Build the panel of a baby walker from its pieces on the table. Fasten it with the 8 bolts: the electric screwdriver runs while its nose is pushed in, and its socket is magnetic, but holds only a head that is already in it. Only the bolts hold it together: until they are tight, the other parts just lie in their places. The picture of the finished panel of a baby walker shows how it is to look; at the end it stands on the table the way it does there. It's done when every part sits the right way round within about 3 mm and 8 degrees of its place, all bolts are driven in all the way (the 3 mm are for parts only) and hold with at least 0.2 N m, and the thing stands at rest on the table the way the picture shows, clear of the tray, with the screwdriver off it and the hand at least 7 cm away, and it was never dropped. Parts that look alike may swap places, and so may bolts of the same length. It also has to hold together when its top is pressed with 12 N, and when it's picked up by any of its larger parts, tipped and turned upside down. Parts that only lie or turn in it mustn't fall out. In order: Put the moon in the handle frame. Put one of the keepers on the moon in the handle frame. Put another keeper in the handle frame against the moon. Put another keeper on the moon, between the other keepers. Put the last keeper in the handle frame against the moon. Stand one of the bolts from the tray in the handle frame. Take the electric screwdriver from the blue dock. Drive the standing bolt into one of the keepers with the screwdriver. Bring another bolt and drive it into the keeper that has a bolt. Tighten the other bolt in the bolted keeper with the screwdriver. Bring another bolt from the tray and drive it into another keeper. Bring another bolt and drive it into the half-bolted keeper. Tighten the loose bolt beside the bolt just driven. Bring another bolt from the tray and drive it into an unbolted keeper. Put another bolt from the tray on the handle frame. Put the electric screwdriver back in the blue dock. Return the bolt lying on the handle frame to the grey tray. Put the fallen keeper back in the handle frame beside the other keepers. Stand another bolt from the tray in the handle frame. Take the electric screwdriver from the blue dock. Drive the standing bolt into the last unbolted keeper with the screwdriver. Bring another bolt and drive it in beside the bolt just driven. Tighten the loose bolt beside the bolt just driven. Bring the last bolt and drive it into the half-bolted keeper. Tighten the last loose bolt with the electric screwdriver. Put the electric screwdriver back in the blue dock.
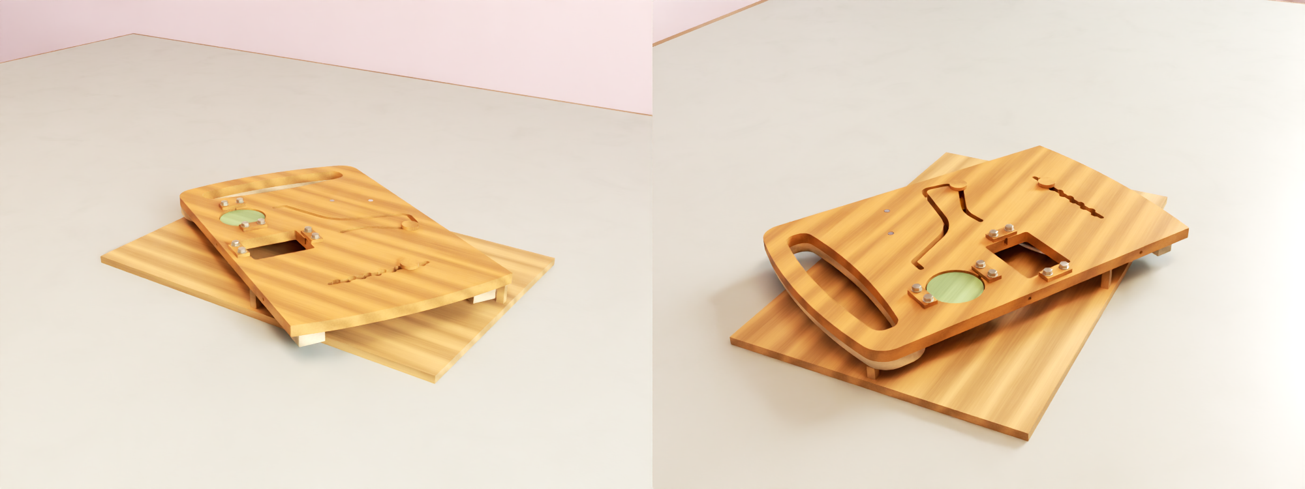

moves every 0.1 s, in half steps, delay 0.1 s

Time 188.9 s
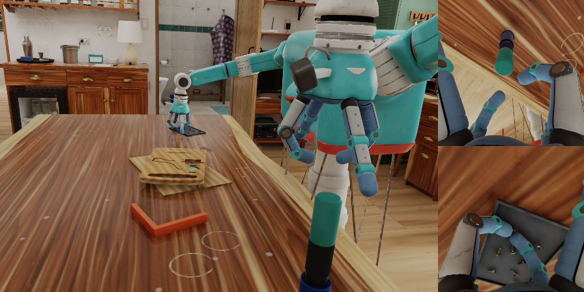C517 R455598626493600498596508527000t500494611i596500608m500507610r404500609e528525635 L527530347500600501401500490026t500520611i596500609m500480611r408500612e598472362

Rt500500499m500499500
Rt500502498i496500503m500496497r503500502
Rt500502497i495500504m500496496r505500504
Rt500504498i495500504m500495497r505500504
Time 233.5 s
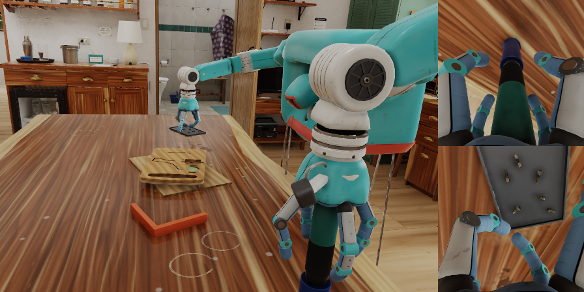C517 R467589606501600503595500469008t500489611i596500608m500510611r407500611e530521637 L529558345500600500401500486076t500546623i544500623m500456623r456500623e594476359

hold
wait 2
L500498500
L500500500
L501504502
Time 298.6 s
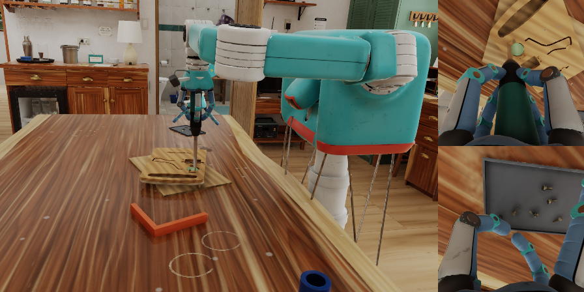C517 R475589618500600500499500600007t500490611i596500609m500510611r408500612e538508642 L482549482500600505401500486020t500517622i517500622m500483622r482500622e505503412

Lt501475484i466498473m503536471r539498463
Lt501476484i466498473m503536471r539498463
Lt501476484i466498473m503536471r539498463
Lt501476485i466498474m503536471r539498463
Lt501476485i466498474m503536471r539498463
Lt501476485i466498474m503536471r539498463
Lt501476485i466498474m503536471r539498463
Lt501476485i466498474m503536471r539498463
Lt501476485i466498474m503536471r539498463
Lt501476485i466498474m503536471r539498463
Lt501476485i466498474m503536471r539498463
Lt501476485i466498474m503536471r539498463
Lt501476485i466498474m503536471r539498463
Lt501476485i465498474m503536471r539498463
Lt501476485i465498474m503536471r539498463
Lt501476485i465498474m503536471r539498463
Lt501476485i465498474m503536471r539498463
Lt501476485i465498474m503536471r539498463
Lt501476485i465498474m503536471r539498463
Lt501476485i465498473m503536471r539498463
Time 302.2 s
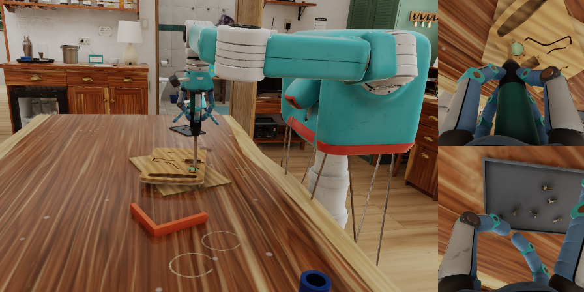C517 R475589618500600500499500600007t500490611i596500609m500510611r408500612e538508642 L482550483500600505401500486020t500517622i517500622m500483622r482500622e505503412

Lt501476485i465498473m503536471r539498463
Lt501476485i465498473m504536471r539498463
L503496501t501476485i465498473m504536471r539498463
L503498501t501476485i465498473m504536471r539498463
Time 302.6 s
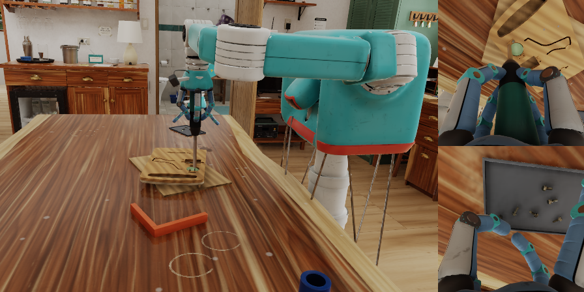C517 R475589618500600500499500600007t500490611i596500609m500510611r408500612e538508642 L481549483500600505401500486020t500517622i517500622m500483622r482500622e505503412

L502500499t501476485i465498473m504536471r539498463
L502498499t501476485i465498473m504536471r539498463
Lt501476485i465498473m504536471r539498463
Lt501476485i465498473m504536471r539498463
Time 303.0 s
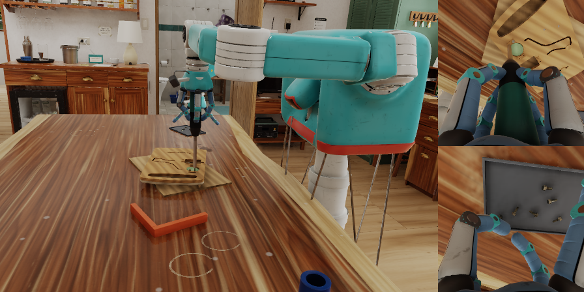C517 R475589618500600500499500600007t500490611i596500609m500510611r408500612e538508642 L482549483500600505401500486020t500517622i517500622m500483622r482500622e505503412

L502498499t501476485i465498473m504536471r539498463
Lt501476485i465498473m504536471r539498463
Lt501476485i465498473m504536471r539498463
Lt501476485i465498473m504536471r539498463
Lt501476485i465497473m504536471r539498463
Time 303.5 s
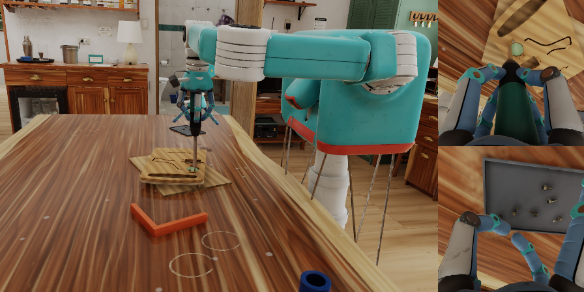C517 R475589618500600500499500600007t500490611i596500609m500510611r408500612e538508642 L482549483500600505401500486020t500517622i517500622m500483622r482500622e505503412

Lt501476485i465497473m504536471r539498463
Lt501476485i465497473m504536471r539498463
L502494499t501476485i465497473m504536471r539498463
L502490499t501476485i465497473m504536471r539498463
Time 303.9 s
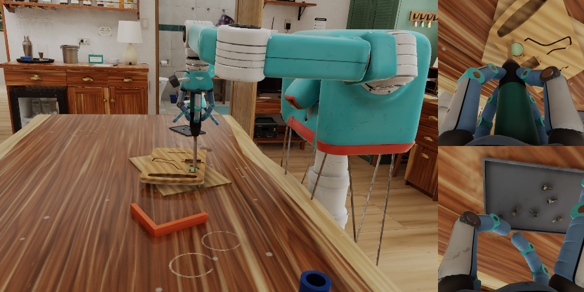C517 R475589618500600500499500600007t500490611i596500609m500510611r408500612e538508642 L482549483500600505401500486020t500517622i517500622m500483622r482500622e505503412

Lt501476485i465497473m504536471r539498463
L503494501t501476485i465497473m504536471r539498463
Lt501476485i465497473m504536471r539498463
L502498499t501476485i465497473m504536471r539498463
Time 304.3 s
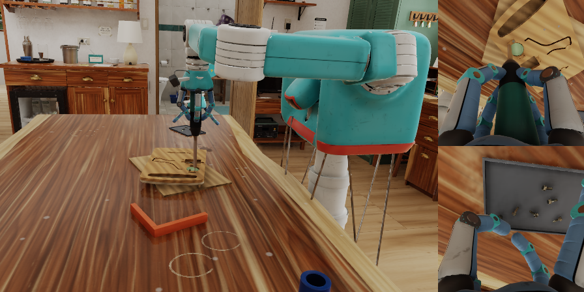C517 R475589618500600500499500600007t500490611i596500609m500510611r408500612e538508642 L482549483500600505401500486020t500517622i517500622m500483622r482500622e505503412

L500500500t501476485i465497473m504536471r539498463
Lt501476485i465497473m504536471r539498463
L503500501t501476485i465497474m504536471r539498463
Lt501476485i465497473m504536471r539498463
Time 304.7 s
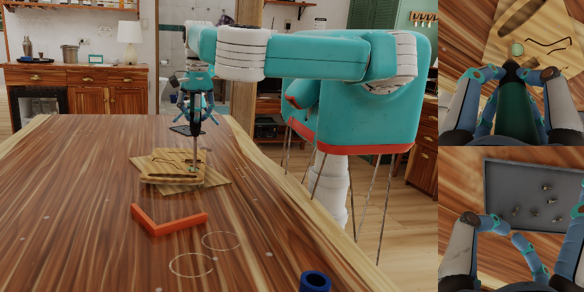C517 R475589618500600500499500600007t500490611i596500609m500510611r408500612e538508642 L482550483500600505401500486020t500517622i517500622m500483622r482500622e505503412

Lt501476485i465497473m504536471r539498463
Lt501476485i465497473m504536471r539498463
Lt501476485i465497473m504536471r539498463
Lt501476485i465497473m504536471r539498463
Lt501476485i465497473m504536471r539498463
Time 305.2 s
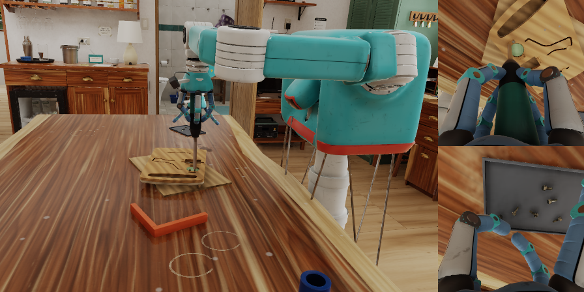C517 R475589618500600500499500600007t500490611i596500609m500510611r408500612e538508642 L482550483500600505401500486020t500517622i517500622m500483622r482500622e505503412

Lt501476485i465497473m504536471r539498463
Lt501476485i465497473m504536471r539498463
L502496499t501476485i465497473m504536471r539498463
L502498499t501476485i465497473m504536471r539498463
L503500501t501476485i465497473m504536471r539498463
Lt501476485i465497473m504536471r539498463
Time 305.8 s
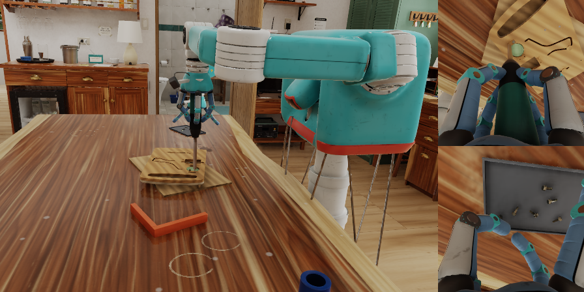C517 R475589618500600500499500600007t500490611i596500609m500510611r408500612e538508642 L482551483500600505401500486020t500517622i517500622m500483622r482500622e505503412

L503498501t501476485i466497474m504536471r538498463
L501500502t501476485i466497474m504536471r538498463
L502500506t501476485i466497474m504536471r538498463
L502498506t501476485i465497473m504536471r538498463
